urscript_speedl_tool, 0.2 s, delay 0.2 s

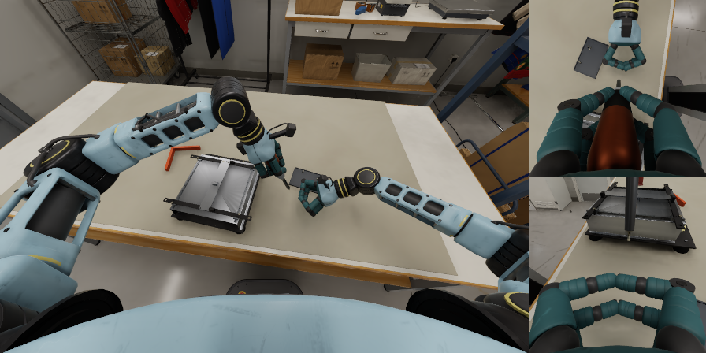R 111 548 281, -85 53 0, 0 1 100, 0, tips 19 -7 104, 19 4 102, -19 5 103, -19 -5 103. L 30 386 295, 42 91 2, 1 2 -100, 5, tips 21 10 128, 19 -12 130, -19 -3 129, -19 7 130. Base. Head 0 55. Camera 623, 0 82 57, 100 0 0

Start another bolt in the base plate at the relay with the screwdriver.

speedl(in_tool([-0.042, -0.002, -0.080, -0.01, -0.97, -0.03]), a=5) # right
rq_move(236) # right
set_thumb([0.000, 0.000, 0.000]) # right
set_index([0.000, 0.000, 0.000]) # right
set_middle([0.000, 0.000, 0.000]) # right
set_ring([0.000, 0.000, 0.000]) # right
speedl(in_tool([-0.103, -0.184, -0.049, 0.02, -0.39, 0.02]), a=5) # left
rq_move(255) # left
set_thumb([0.000, 0.000, 0.000]) # left
set_index([0.000, 0.000, 0.000]) # left
set_middle([0.000, 0.000, 0.000]) # left
set_ring([0.000, 0.000, 0.000]) # left
set_base([0.000, 0.000, 0.00])
set_head([0.00, 0.00])
